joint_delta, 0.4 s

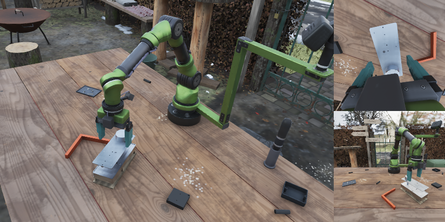R joints -13 28 3 89 -23 75 -38, 443 119 143, 0 0 -100, 55 -84 -1, 94. Camera 760 763 756, -53 -63 -56, -79 60 7

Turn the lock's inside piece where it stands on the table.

R500503501505502490500500
